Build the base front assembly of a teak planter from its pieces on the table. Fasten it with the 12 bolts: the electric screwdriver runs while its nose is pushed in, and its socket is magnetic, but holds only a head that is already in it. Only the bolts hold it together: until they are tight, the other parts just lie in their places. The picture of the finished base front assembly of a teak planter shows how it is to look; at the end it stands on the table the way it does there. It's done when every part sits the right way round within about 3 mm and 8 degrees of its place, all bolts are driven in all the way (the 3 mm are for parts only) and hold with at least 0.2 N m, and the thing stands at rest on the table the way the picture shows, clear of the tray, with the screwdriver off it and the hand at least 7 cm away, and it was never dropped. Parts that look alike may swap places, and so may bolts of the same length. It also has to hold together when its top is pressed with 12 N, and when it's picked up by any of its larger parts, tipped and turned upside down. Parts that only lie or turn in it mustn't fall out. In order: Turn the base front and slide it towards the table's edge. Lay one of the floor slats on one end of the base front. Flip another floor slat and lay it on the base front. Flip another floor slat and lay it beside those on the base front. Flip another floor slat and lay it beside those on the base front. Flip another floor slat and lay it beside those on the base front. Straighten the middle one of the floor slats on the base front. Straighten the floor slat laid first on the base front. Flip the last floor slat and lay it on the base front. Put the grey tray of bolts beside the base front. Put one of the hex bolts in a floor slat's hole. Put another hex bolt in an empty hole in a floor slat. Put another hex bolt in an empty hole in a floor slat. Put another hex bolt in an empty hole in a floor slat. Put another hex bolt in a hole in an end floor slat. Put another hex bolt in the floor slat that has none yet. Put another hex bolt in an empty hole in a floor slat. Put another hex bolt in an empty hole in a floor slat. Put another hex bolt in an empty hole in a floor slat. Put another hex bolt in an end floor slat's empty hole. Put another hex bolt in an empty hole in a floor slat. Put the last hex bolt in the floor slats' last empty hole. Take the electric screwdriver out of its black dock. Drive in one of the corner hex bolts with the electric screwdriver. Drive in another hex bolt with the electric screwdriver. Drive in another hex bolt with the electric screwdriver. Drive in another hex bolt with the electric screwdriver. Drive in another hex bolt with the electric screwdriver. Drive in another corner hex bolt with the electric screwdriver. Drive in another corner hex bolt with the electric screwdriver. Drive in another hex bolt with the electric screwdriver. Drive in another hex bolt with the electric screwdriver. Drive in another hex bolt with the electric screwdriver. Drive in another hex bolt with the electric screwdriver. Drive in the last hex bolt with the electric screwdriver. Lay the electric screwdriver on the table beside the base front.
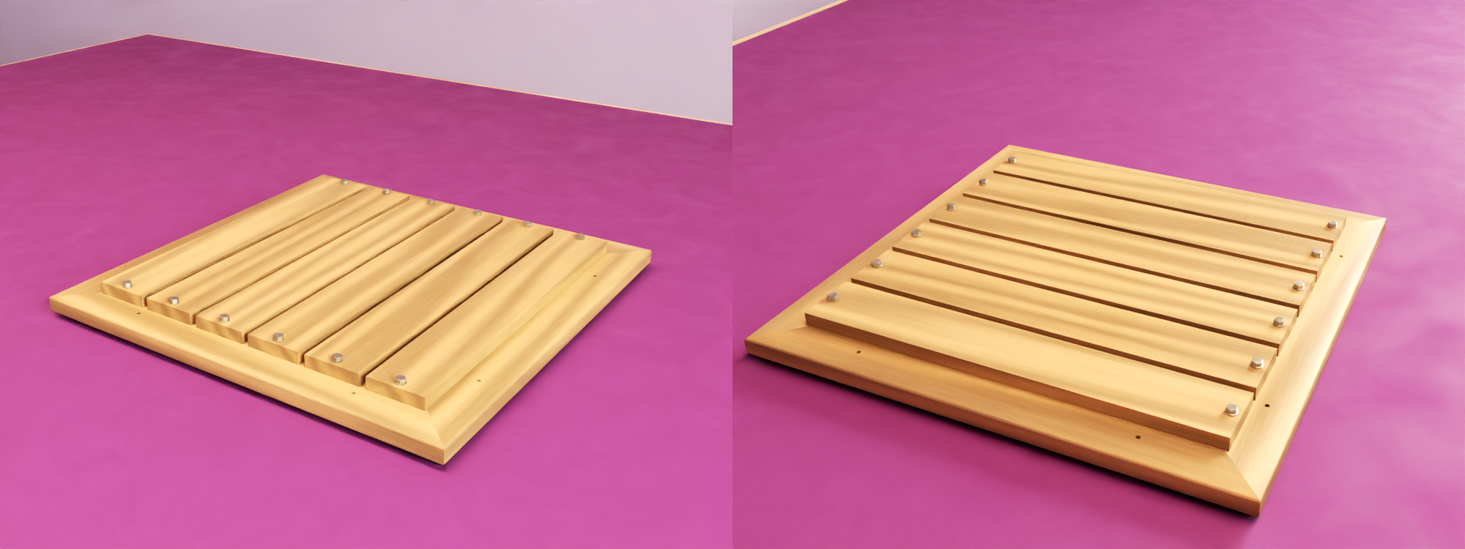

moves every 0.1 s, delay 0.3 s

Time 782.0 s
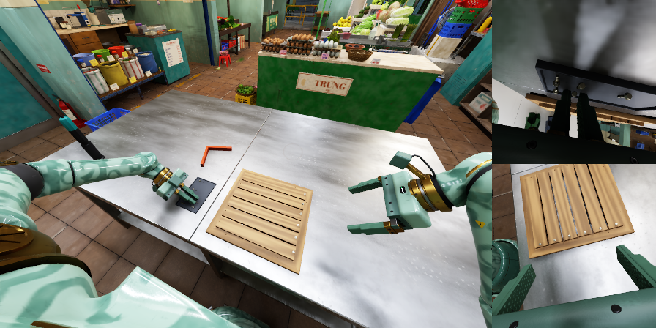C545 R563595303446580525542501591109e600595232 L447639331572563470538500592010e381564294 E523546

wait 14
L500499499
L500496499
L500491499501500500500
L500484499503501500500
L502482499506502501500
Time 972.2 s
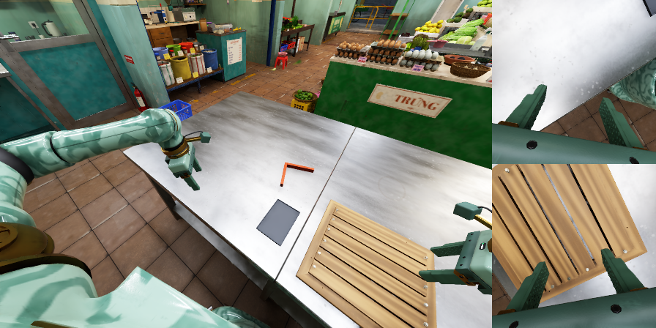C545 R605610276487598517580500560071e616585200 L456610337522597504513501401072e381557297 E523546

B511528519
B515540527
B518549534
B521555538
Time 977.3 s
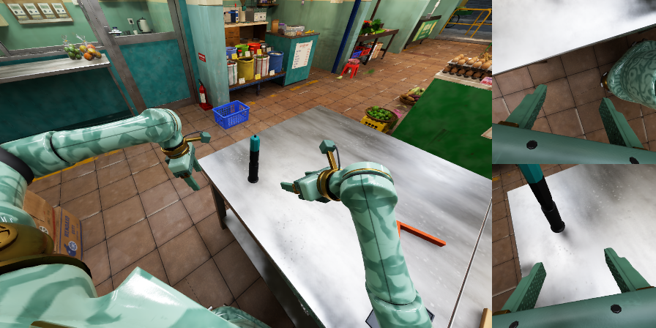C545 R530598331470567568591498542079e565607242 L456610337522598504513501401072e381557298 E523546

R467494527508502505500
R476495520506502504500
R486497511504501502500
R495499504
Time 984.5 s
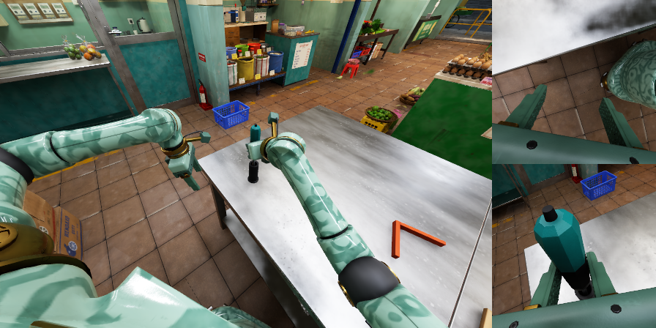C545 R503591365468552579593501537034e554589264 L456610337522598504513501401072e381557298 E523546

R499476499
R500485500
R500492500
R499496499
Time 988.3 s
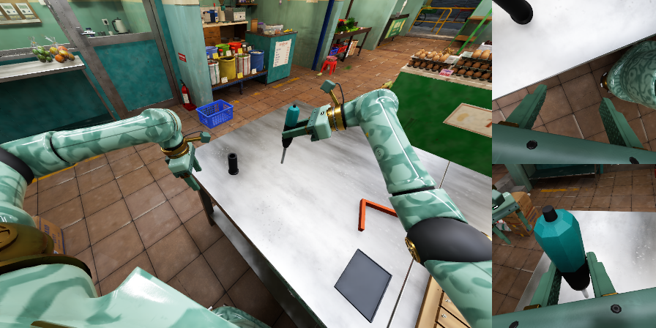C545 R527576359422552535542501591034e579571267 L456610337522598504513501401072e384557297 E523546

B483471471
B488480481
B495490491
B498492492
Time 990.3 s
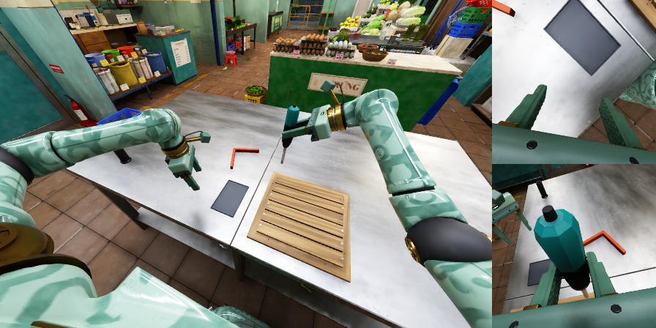C545 R527576359422552535542501591034e577571271 L456610337522598504513501401072e382557297 E523546

hold
hold
hold
hold
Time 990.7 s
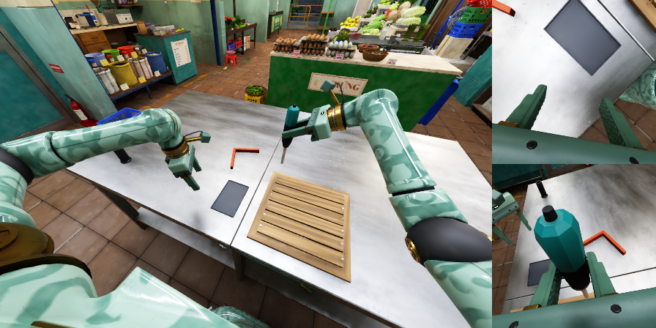C545 R527576359422552535542501591034e576571271 L456610337522598504513501401072e381557298 E523546

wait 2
E496500
E476499
E446499
E417498
E403498
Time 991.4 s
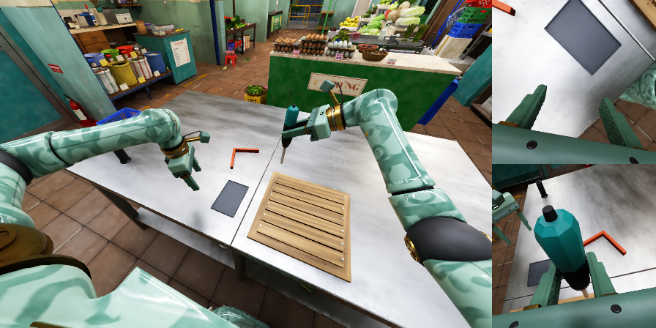C545 R524576359421552534540501592034e575571272 L453610336522598505515501401072e380557295 E522546

E410498
E437499
hold
hold
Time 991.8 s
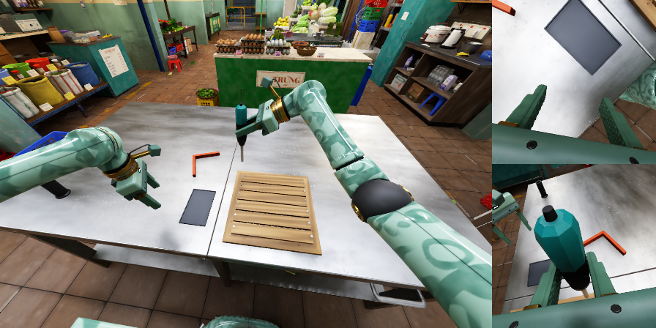C545 R475576360415552504505501600034e555571297 L418610314519598512549501413072e363557249 E501545

hold
hold
hold
hold
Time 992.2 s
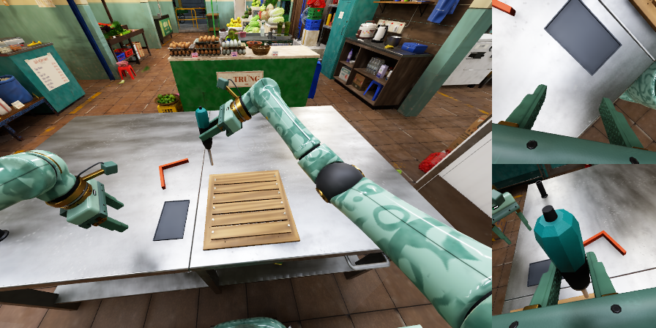C544 R460576357415552493493501600034e546571304 L408610304517598514559501419072e362557233 E494545

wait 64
L501499500500499500460
L504500502499495498460
R501499500 L509502504498489495460
R501501500 L515505506496480491460
R500502500 L520506509494473487468
R500503499 L522507512493470486500
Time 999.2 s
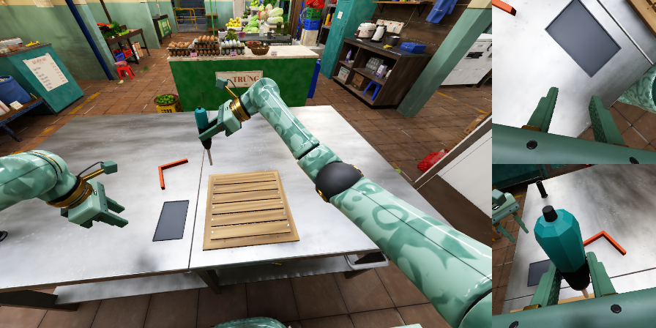C544 R460576357415552493493501600034e546571304 L410611305519597514565498424032e362558234 E494545

R500503499 L522507513493469486500
R500505500 L522508513492469486500
R500506500 L523508513490469485500
R500507500 L524508513488469483500
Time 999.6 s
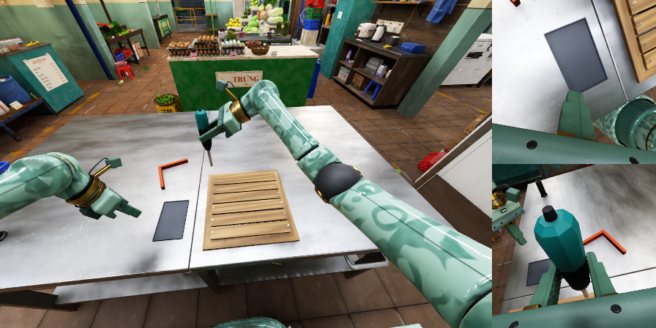C544 R460578357415552493493501600034e546572303 L418614309532594516588477459000e364562238 E494545

R501507500 L524507513486469483500
R501507499 L524506514485469483500
R502507499 L525506514485470484500
R502507500 L524506512484471484500
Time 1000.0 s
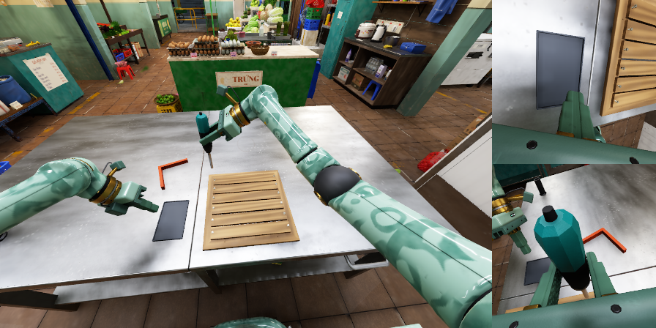C544 R460581357415552493493501600034e546573303 L427618315545587517588453507000e367567242 E494545

R501507500 L522506511482472483500
R501507500 L521507512482474483500
R501507500 L521508513482475484500
R501507500 L522507513480476484500
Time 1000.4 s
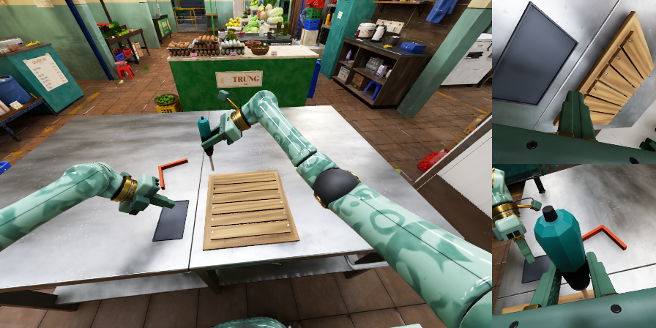C544 R460585358415552493493501600034e546575302 L437622320558579519562442553000e371573246 E494545

R501507500 L522506512479476483500
R501507500 L523506513477477482500
R501507500 L523506514476478482500
R501507500 L523505515476479482500
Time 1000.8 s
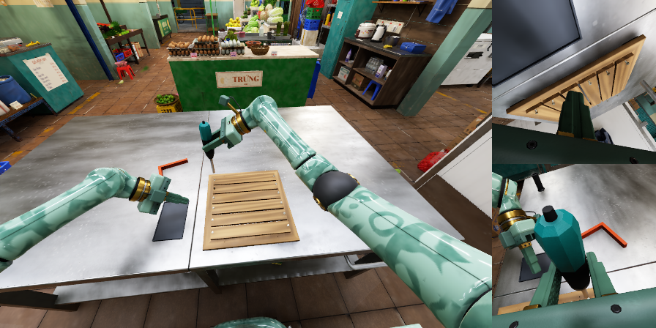C544 R460589358415552493493501600034e545576301 L447625325569569520523452585000e376578250 E494545

R501507500 L522506513476480483500
R501507500 L517510510481484486500
R501506500 L512514507487489490500
R500504500 L506515503493494495500
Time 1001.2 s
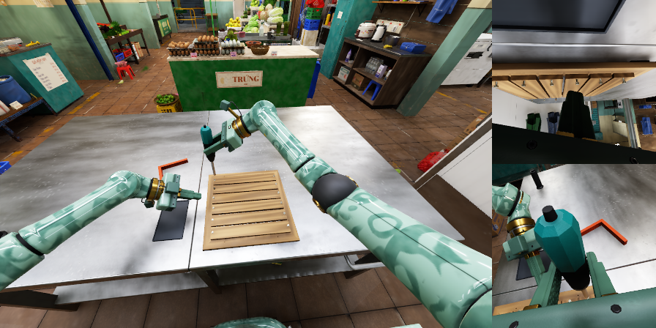C544 R461592358415552493493501600034e545577300 L457628331580556521485485598000e383584255 E494545

R500503499 L503515500
R500502499 L501511499
R500501499 L500508499
L500504499
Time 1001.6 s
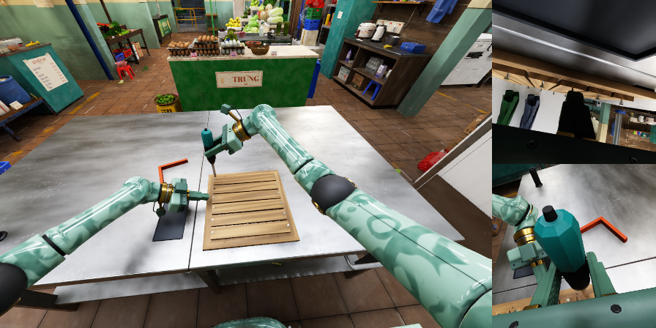C544 R461595358415552493493501600034e545578300 L461634333583551522474500597000e387588256 E494545

L500503499
R500499500
hold
hold
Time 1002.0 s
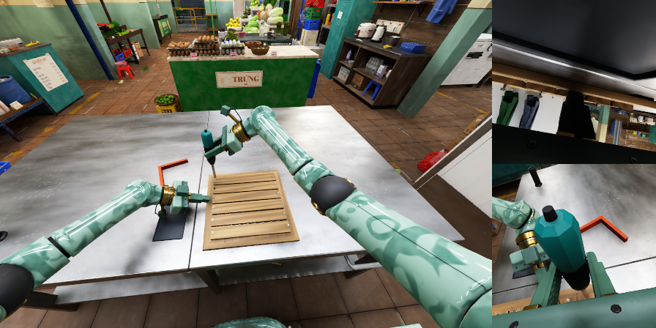C544 R460596359415552493493501600034e544578300 L461636333583551523474500596000e388589256 E494545

hold
hold
hold
hold
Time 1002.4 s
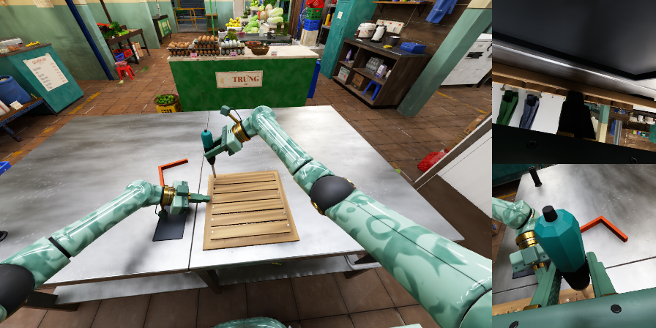C544 R460596359415552493493501600034e544578300 L461636333583551523474500596000e388589256 E494545

hold
hold
hold
hold
hold
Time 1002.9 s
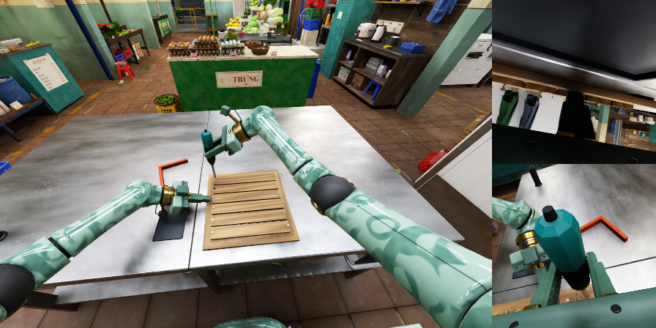C544 R460596359415552493493501600034e544578300 L461636333583551523474500596000e388589256 E494545

hold
hold
hold
hold
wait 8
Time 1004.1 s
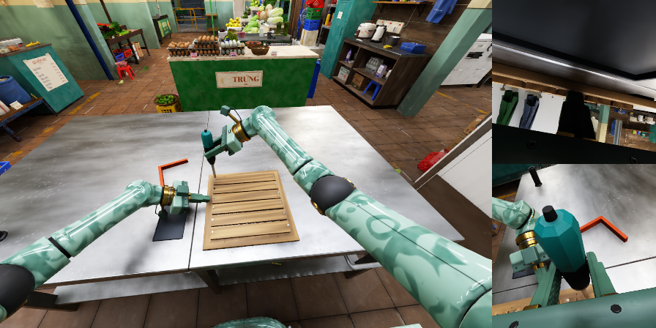C544 R460596359415552493493501600034e544578300 L461636333583551523474500596000e388589256 E494545

hold
hold
hold
hold
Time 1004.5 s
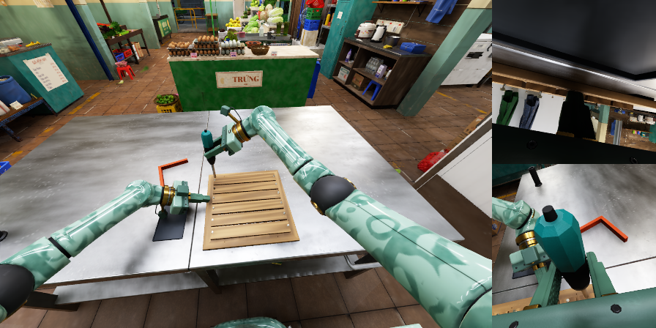C544 R460596359415552493493501600034e544578300 L461636333583551523474500596000e388589256 E494545

hold
hold
hold
hold
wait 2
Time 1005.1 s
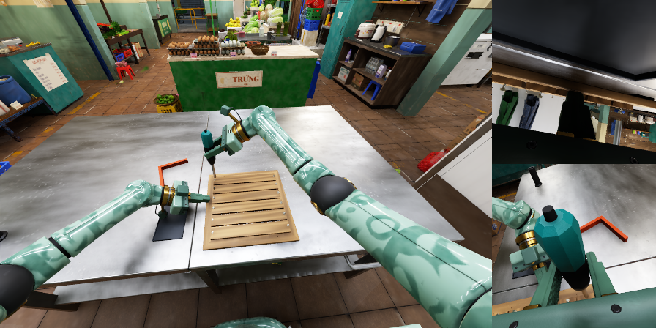C544 R460596359415552493493501600034e544578300 L461636333583551523474500596000e388589256 E494545

hold
hold
hold
hold
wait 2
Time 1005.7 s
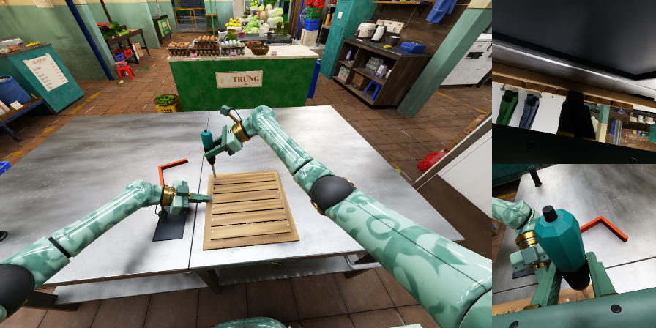C544 R460596359415552493493501600034e544578300 L461636333583551523474500596000e388589256 E494545

R500502499
R499505498
R499506498
R499505499
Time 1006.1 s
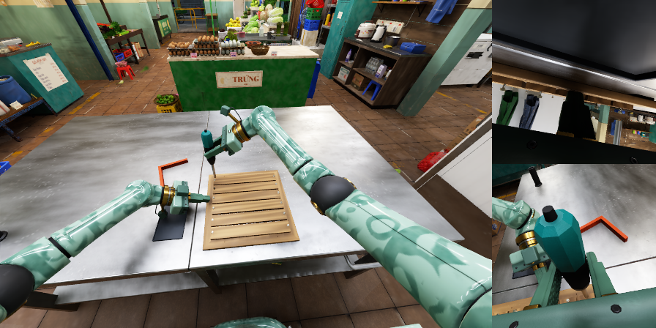C544 R460596359415552494493501600034e544578300 L461636333583551523474500596000e388589256 E494545

R500505499
R500505499
R500506499
R500507500
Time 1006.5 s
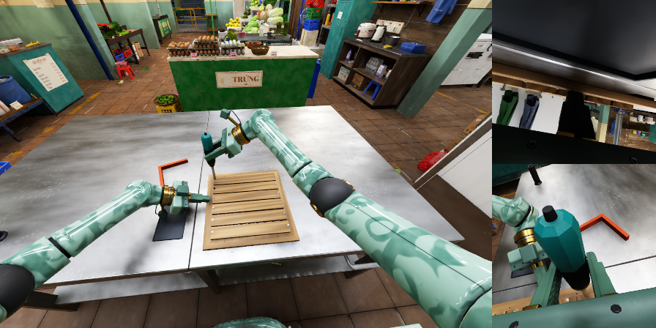C544 R460599358415552493493501600034e544579299 L461636333583551523474500596000e388589256 E494545

R500506500
hold
R500505500
hold
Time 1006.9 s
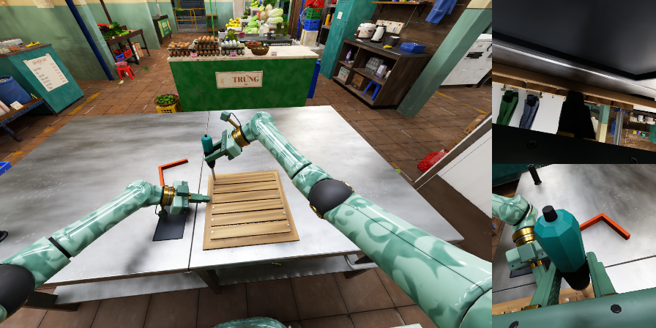C544 R460600358414551493493501600034e543579299 L461636333583551523474500596000e388589256 E494545

R501506500
hold
hold
R501506500
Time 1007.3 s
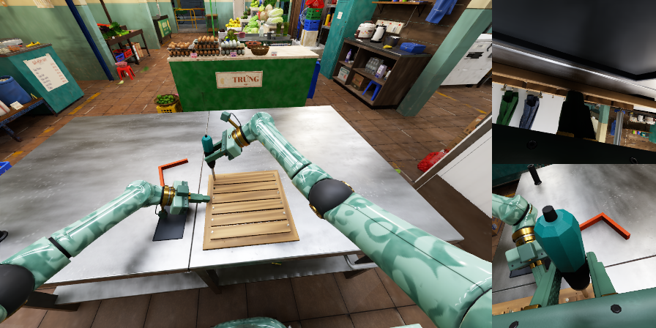C544 R460600358414551493493502600034e543580299 L461636333583551523474500596000e388589256 E494545

hold
R501506500
hold
hold
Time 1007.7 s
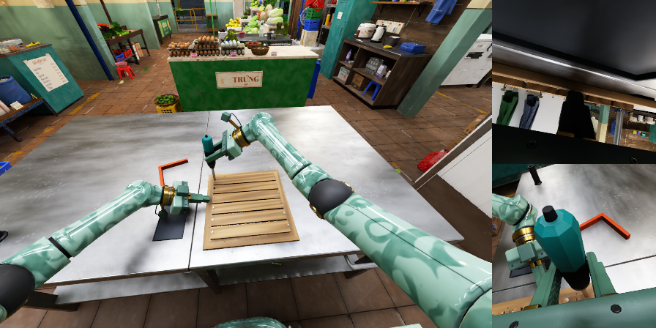C544 R460600358414551493493501600034e544580299 L461636333583551523474500596000e388589256 E494545

R501507500
hold
hold
hold
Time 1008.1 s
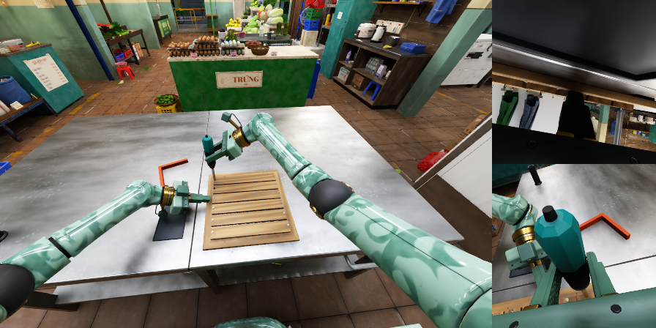C544 R460600358414551493493501600034e544580299 L461636333583551523474500596000e388589256 E494545

hold
hold
hold
R500507500
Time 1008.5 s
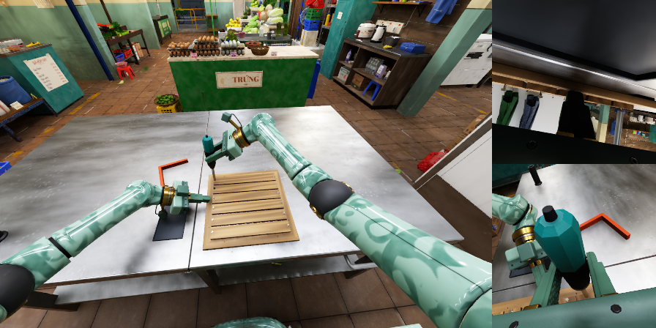C544 R460600358414550493493501600034e544580299 L461636333583551523474500596000e388589256 E494545

hold
hold
hold
hold
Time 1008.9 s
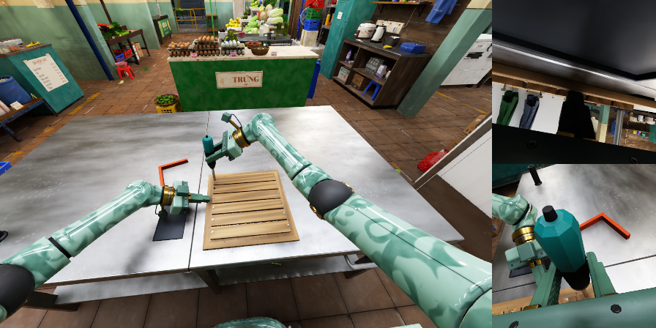C544 R460601358414551493493501600034e543580299 L461636333583551523474500596000e388589256 E494545

hold
R501507500
hold
hold
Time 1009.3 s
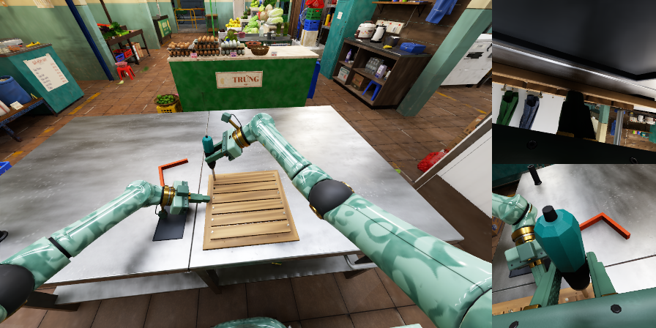C544 R460601358414551493493502600034e543580299 L461636333583551523474500596000e388589256 E494545

hold
hold
hold
hold
